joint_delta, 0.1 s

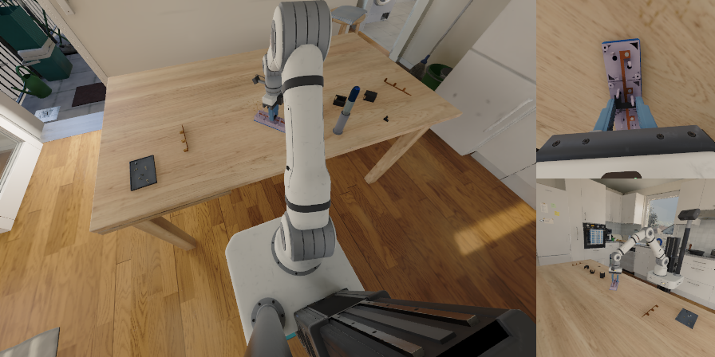R joints 13 39 91 -2 52 -52, 626 -141 808, -3 -2 -100, 65 -76 0, 33. Torso joints 380. Base. Camera -13 126 1395, 48 -18 -86, -35 -94 0

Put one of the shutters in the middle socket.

R499506492501507500497
